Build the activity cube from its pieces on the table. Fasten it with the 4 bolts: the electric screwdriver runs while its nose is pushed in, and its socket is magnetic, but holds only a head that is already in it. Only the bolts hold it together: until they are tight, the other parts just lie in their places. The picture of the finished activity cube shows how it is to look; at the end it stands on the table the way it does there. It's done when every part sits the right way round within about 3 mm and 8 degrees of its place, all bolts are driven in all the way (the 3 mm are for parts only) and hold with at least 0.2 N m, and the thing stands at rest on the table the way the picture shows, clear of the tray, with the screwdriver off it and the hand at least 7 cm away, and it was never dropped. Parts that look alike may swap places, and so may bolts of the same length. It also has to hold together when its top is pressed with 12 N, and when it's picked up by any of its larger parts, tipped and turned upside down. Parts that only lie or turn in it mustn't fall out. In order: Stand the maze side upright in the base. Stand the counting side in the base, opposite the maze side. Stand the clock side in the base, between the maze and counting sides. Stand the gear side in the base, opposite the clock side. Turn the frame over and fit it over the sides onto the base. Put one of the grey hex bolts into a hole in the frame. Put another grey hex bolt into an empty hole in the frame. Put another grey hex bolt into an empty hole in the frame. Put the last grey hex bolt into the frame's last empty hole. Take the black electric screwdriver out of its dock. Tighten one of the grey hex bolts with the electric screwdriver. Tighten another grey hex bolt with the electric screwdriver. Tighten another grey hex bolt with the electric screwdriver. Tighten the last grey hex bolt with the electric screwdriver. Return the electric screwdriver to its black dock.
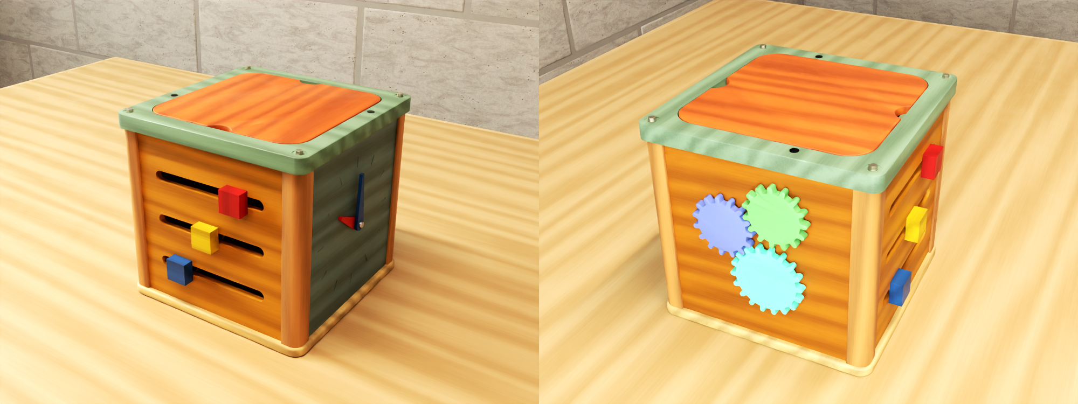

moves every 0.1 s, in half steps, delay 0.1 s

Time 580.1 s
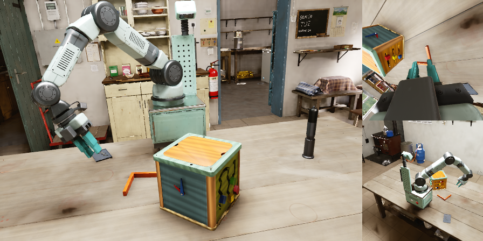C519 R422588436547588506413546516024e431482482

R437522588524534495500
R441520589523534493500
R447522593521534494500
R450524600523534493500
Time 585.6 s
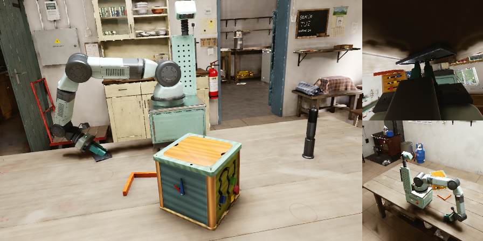C519 R399630522579561494507501600012e393525511

hold
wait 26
R502486499
R501464497503496501500
R498440486505492507500
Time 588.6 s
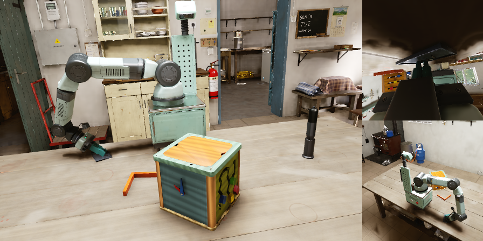C519 R400630522579561494507501600006e393524511

R496420469508486510500
R498412451510480513500
R501416439512478514500
R506426429510478515500
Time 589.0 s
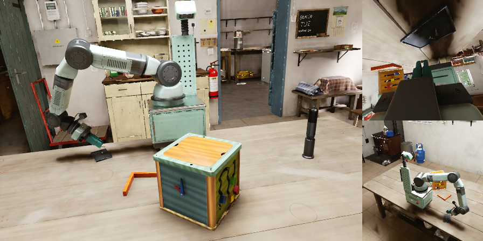C519 R399615516575566504498496600006e400508502

R509436421509480516500
R512444413508480519500
R517448409508480519500
R525454408505480517500
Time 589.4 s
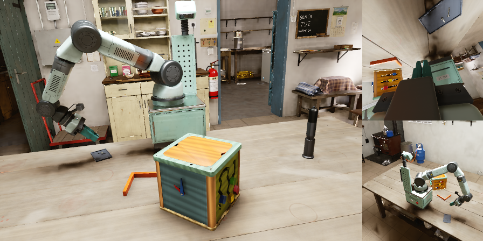C519 R401601500564574520484488598006e414494489

R531456405503480518500
R538460409503480518500
R546464410500480517500
R550470411499482518500
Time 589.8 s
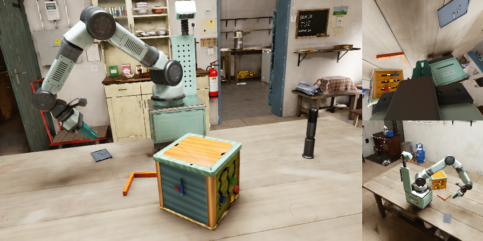C519 R407592481550581531472481594006e430484480

R553472414499482518500
R557476418498482516500
R563478416496482517500
R568480423496484517500
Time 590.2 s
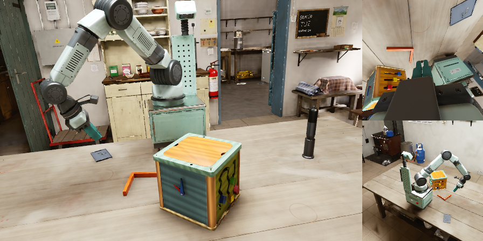C519 R418586463535587536462478590006e446478474

R572480428493484516500
R578480432493484514500
R580482437493484514500
R588482440491484515500
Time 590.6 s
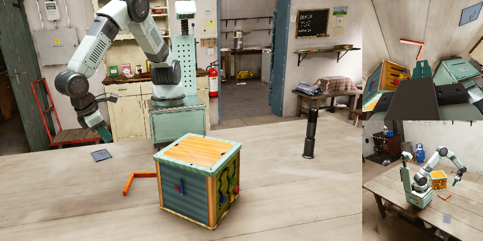C519 R433582448520591536454477586006e461473473

R594482445490484513500
R597482447490484513500
R593486452489484511500
R596488455489484511500
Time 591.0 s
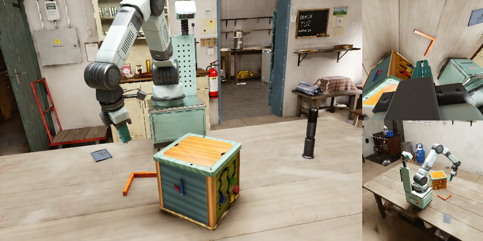C519 R452578436507595531446477581006e475469474

R600488459487484510500
R601488468487484510500
R606488474486484508500
R606492480488486507500
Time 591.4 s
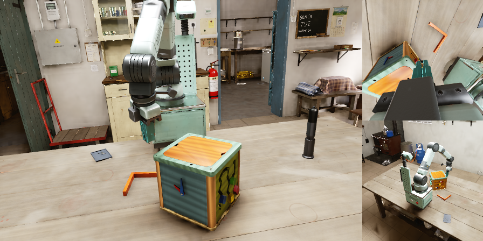C519 R472575428496597523439480576006e487467477

R611492485485486506500
R607494493484484504500
R611496498484484504500
R609498503484484504500
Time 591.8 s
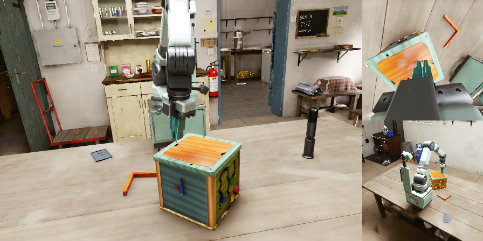C519 R495574425490599512432484571006e498465482

R608498506484484502500
R610498511483484500500
R608502516482482499500
R606506522481482497500
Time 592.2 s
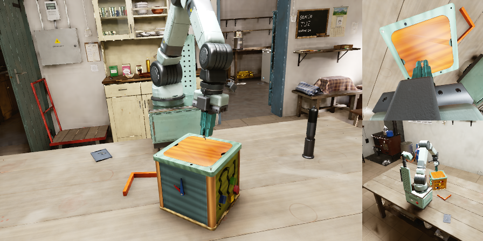C519 R517574426487599499424490565006e508464488

R601508526481482497500
R580514521483484496500
R552522516488488496500
R523520508492492497500
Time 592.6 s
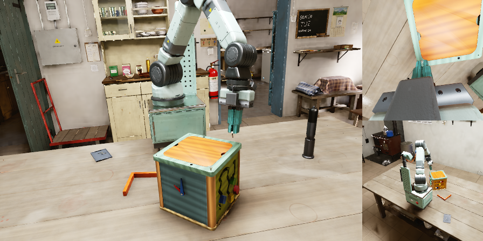C519 R538575431490598484416500555006e516464495

R508510503
hold
R500500500
hold
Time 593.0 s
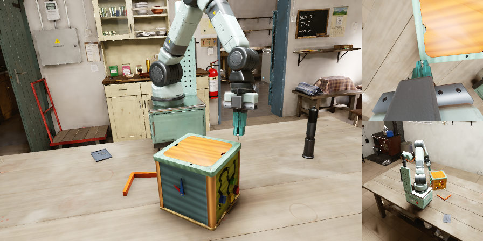C519 R541578432492598481414503552006e518464496

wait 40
R501502502501500502500
R504504505499500503500
R504508505499500503500
R502510504
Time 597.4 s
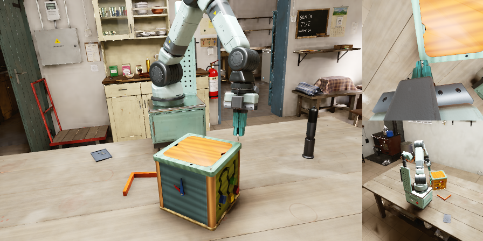C519 R541578432491598481414502552006e519465496

R501510502
R501508502
R498508501
R498506501
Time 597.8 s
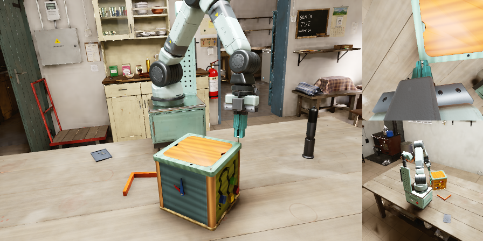C519 R541580433490598480414502552006e520465496

R498504501
R499504498
hold
R499504498
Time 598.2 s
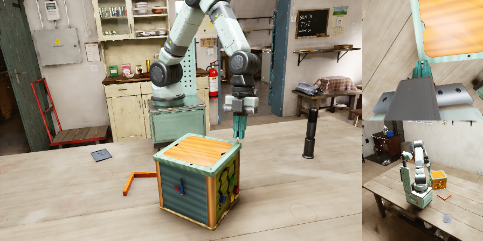C519 R541581433490598481414502552006e520466495

R499504498
hold
R500500500
hold
